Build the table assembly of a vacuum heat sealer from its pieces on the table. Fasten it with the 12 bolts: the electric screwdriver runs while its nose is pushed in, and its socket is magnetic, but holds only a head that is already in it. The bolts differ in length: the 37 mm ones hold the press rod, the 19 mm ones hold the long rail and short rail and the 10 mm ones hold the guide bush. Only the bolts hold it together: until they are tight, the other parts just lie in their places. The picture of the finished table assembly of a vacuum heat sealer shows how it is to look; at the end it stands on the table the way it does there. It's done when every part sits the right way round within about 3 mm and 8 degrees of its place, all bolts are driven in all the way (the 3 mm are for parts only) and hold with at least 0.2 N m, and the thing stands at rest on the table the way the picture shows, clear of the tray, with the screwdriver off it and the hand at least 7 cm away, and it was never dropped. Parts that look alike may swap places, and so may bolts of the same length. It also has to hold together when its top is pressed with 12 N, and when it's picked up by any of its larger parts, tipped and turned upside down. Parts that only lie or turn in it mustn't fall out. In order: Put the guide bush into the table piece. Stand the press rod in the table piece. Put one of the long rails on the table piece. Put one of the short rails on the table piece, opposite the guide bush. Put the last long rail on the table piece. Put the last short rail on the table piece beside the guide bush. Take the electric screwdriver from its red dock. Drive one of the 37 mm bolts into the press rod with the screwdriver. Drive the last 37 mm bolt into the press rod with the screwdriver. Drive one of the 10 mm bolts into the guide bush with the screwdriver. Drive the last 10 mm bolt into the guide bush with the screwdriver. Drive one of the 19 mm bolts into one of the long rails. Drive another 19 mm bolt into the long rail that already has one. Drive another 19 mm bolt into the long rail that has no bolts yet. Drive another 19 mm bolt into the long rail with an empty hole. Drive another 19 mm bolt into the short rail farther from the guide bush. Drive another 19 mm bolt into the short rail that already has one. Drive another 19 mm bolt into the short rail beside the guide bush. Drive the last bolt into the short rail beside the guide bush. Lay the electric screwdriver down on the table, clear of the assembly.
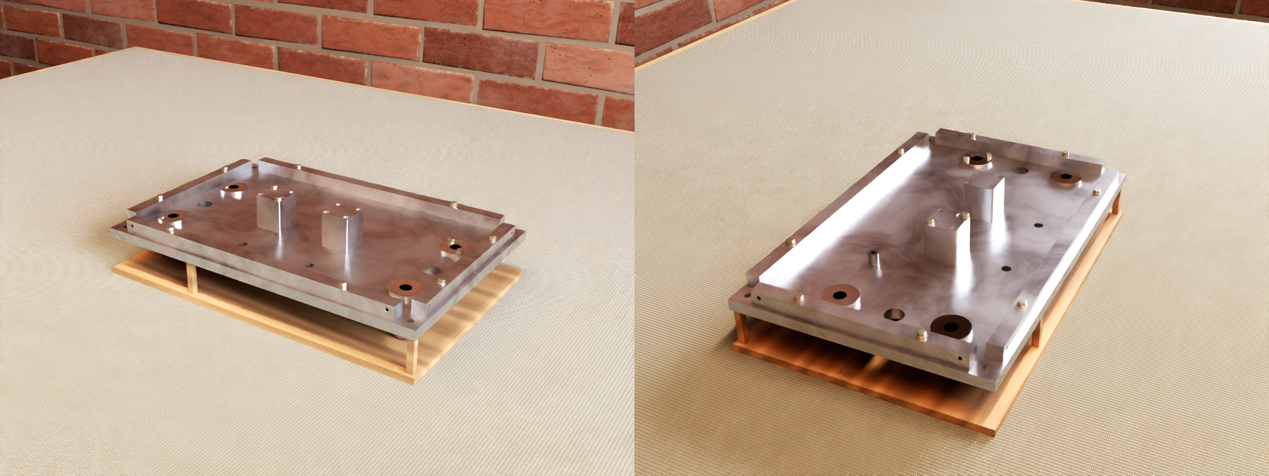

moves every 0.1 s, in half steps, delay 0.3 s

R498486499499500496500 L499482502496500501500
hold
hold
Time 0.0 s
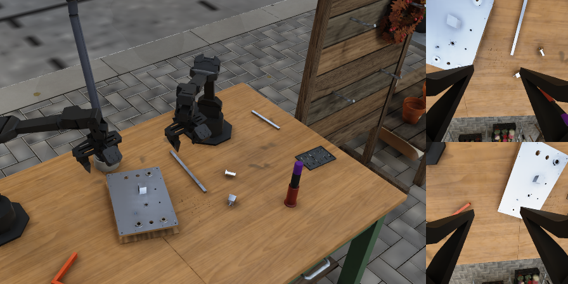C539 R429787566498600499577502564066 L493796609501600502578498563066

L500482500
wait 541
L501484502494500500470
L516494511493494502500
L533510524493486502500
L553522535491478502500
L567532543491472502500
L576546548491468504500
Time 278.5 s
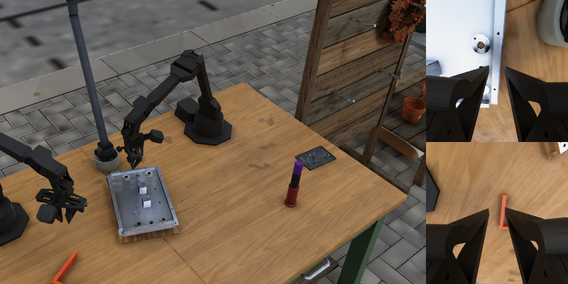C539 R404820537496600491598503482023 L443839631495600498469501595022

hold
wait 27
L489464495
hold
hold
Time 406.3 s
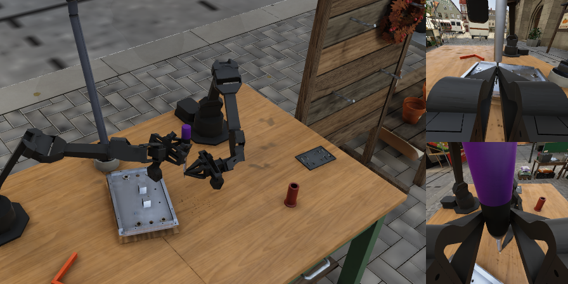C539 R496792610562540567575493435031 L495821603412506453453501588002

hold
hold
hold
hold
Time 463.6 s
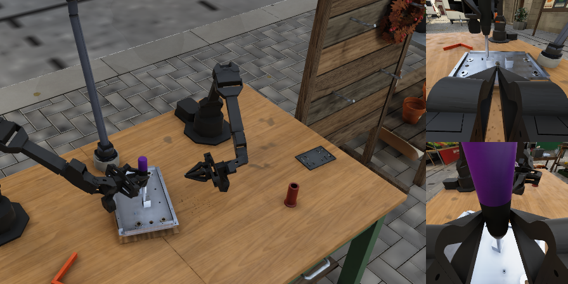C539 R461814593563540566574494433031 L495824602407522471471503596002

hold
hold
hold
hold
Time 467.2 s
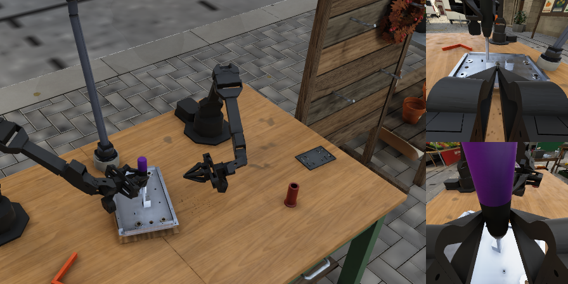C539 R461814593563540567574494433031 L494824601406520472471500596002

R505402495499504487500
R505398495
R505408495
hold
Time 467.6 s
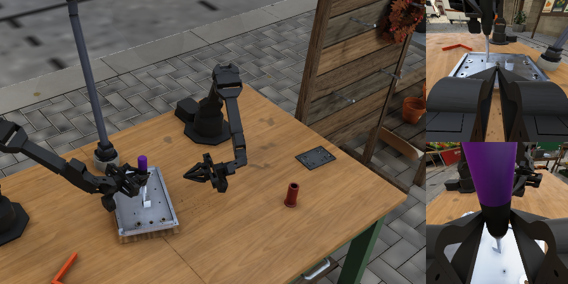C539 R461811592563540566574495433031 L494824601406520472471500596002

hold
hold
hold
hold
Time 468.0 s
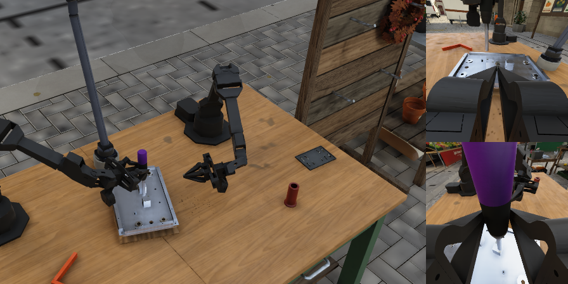C539 R461806592564540565573494432031 L494824601406520472471500596002

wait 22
R517440507 L497484495496508499500
R535432516503500490500 L495484495497516497500
R559424533502498492500 L495484495497528495500
R577428550502496494500 L493484496497536495500
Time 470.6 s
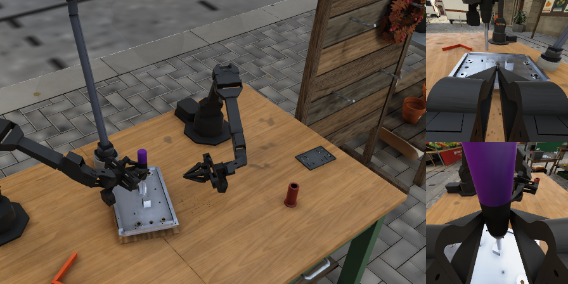C539 R461806592564540565573493432031 L494824601406520472471500596002

R591430560 L491484495495542495500
R599424562500496492500 L490484497495544496500
R602422559 L490484497496542501500
R603420557501496490500 L492484500495540503500
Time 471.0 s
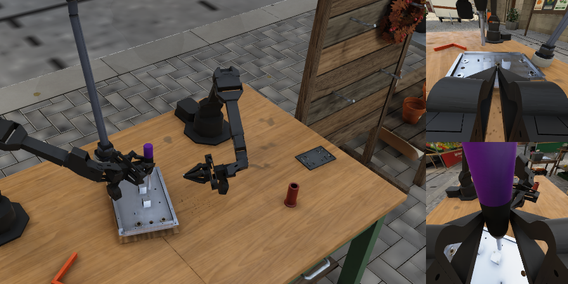C539 R469800596564540566573495432031 L494824601404523485484500599002

R594426551 L492484498496534505500
R583434546 L494484498496528505500
R562444538 L496486499497520503500
R546454529 L496486499495514503500
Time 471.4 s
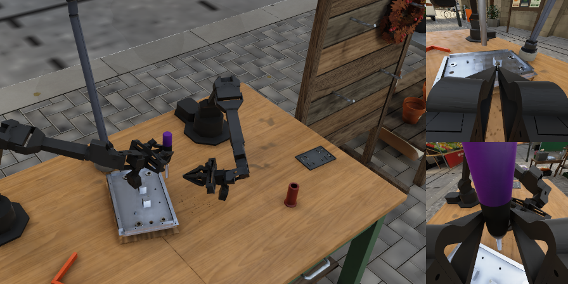C539 R483794604563540567574495433031 L493823601403523504504501600002

R527458522
R515462514
hold
hold
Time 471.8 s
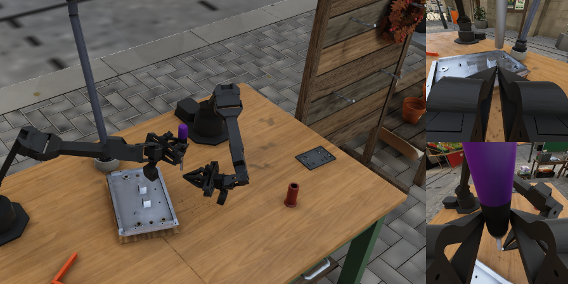C539 R494791609562540567575494434031 L493824601403520515516501599002

hold
R500456506
hold
hold
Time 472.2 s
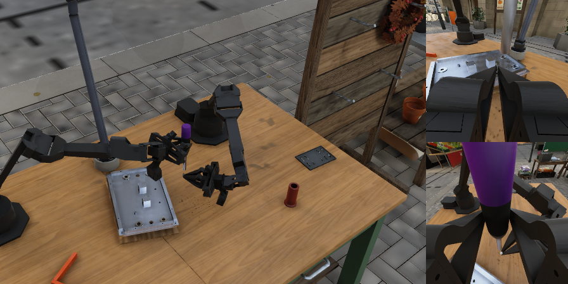C539 R496792610562541567575494434031 L493824602403520517517501598002

hold
hold
hold
hold
hold
hold
hold
hold
hold
hold
L497484497
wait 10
L497482497
L500472500496500501500
L503460503494498500500
L505454505
L505450505
L505450505
L505454505
L505456505
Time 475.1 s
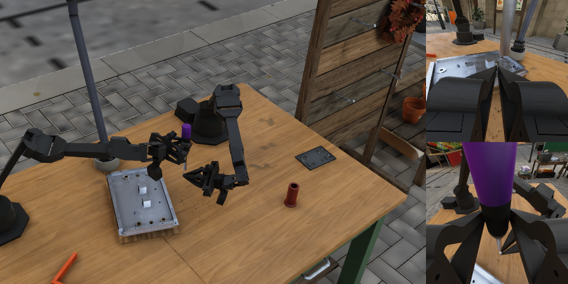C539 R497792610562541567575494434031 L493822602403520517517501598002

L503458505493498502500
L503456503
L503456503491498502500
hold
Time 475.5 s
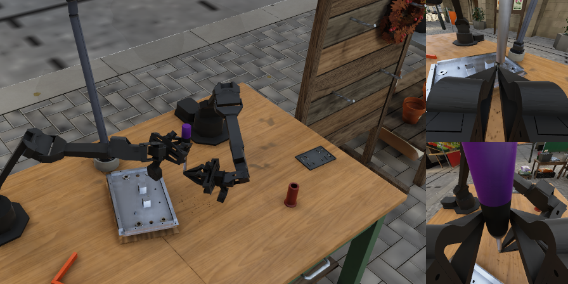C539 R497792610562540567575494434031 L493821603403520517517501599002

L505462504489500501500
L507462504
R499458504
hold
hold
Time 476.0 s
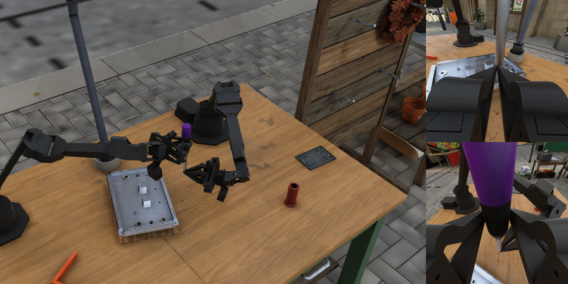C539 R497792611562540567575493434031 L493820603403519516517501599002

L502456499
L499448496487500501500
hold
L498448493
hold
L497450495
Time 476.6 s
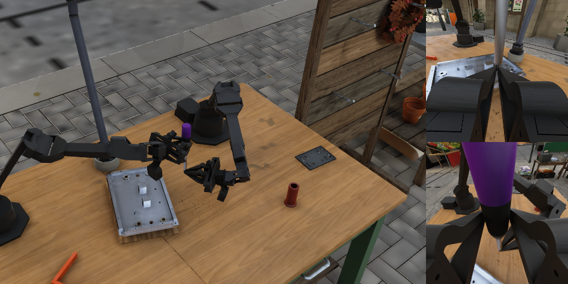C539 R497792611562540567575493434031 L493820603403519517517501599002

hold
hold
hold
hold
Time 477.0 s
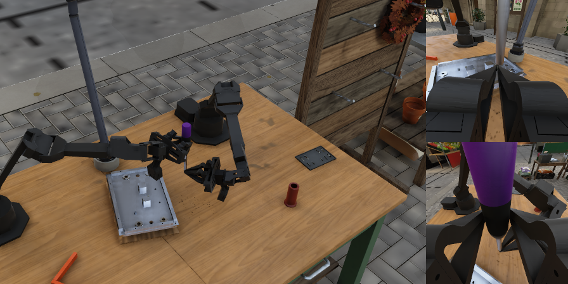C539 R497791611562540567575493434031 L494819603403519516517502599002

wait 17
L501460498491498502500
L504474499497498503500
L506474500
L508466502495498505500
L507460504491498504500
L509460505
L505456504
L502448501487500503500
L501448498
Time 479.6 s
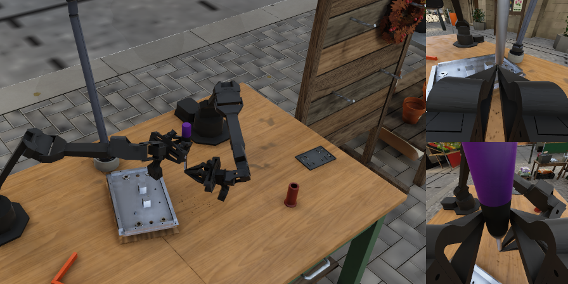C539 R497791611562540567575493434031 L494819603403519516517501599002

L501448498
hold
hold
hold
L499450496
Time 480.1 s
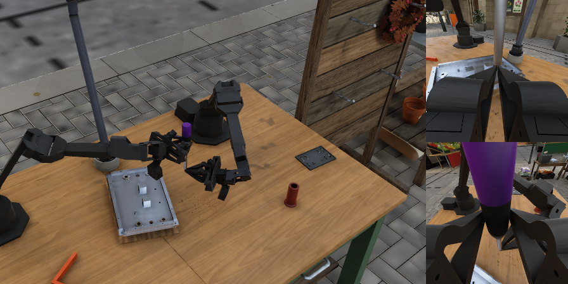C539 R497791611562540567575493434031 L494818604403518516517501599002

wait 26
L499452496487500501514
L499452496487500501510
hold
hold
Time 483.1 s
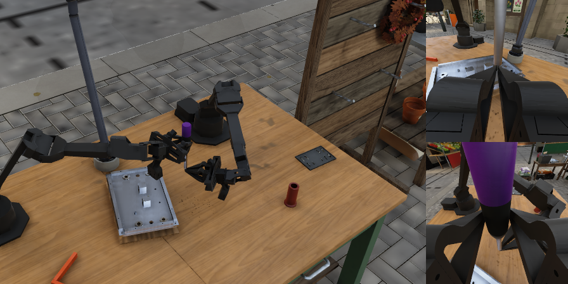C539 R497791611563539567575493434031 L494818604403518516517502599002

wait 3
R482462512502498492500 L516464500488498499500
R459456522503498490500 L541466501485496496500
R429452530503496488500 L569468506478494490500
R404438540504494485500 L591470515470492488500
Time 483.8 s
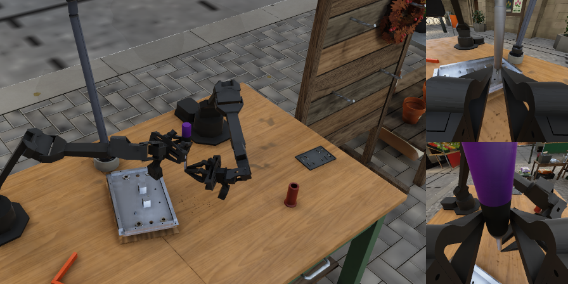C539 R497791610563540567575493434031 L494817603403518516517503599012

R387440548506492485500 L601474524463490484500
R378462552505492489500 L600482536460490481500
R374482551505490491500 L596490543459490476500
R372494550504490493500 L594494549457488474500
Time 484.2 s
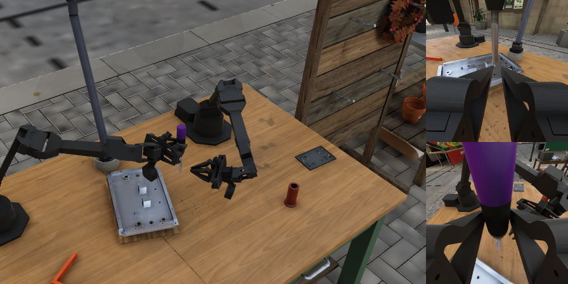C539 R490794613561541568576493436031 L501817604403522513515508599012

R372496550506490493500 L594498549457488469500
R373498548506490493500 L597500547457488468500
R377498547506490493500 L597502545458488466500
R384500545506488493500 L599502548460490466500
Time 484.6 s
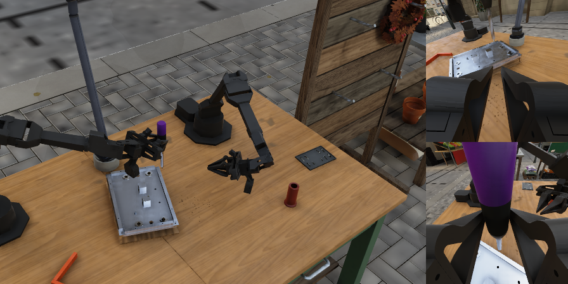C539 R472798620558540571580492440031 L517818610406533503512525596012

R398506540506490493500 L598502550463490463500
R414512534508490494500 L600502552463490461500
R436518528507492496500 L604504553465490459500
R457522521507494498500 L609506555466492458500
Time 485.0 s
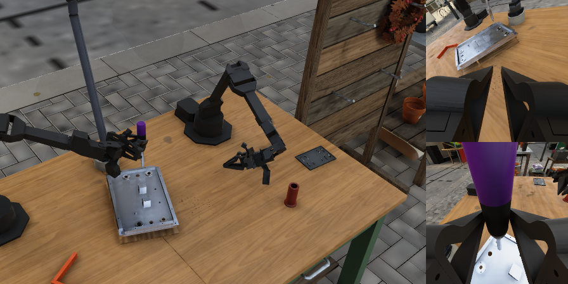C539 R453804627553540575583492445031 L531822617412547490512543590012

R473516515 L613508556471492455500
R485504508505498497500 L613508556473492453500
R492496506 L613506558476494452500
R498490506 L612502560478496451500
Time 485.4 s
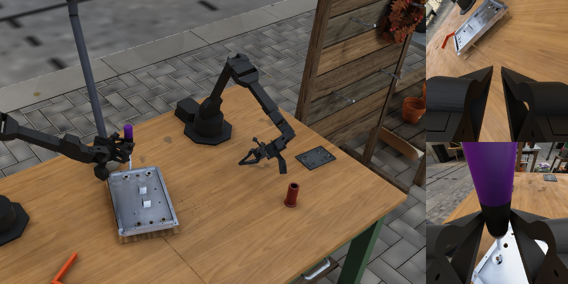C539 R442812632549540578586493450031 L547826625424560477518554582012

L616498561483498448500
L620494562486498446500
L622496562490500447500
L624500563493502448500
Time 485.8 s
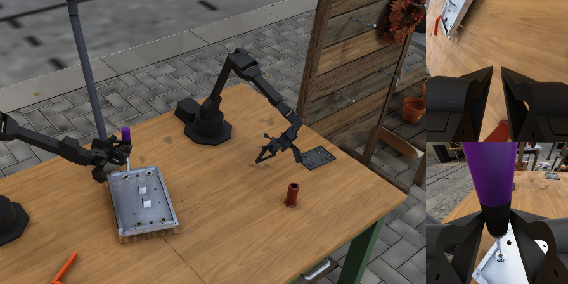C539 R440815632548540578586494450031 L565830634440573467529558576012

L624504561499506450500
L627508558503508451500
L625512557506510454500
L625516559510512457500
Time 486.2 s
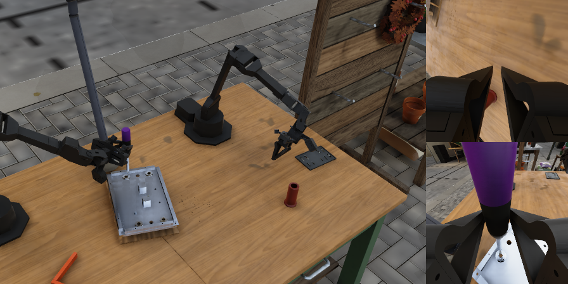C539 R440815632548540578586494450031 L582833644460584464543553573012

L628512562514514458500
L631508561517516461500
L631508561518520464500
L628510562522522467500
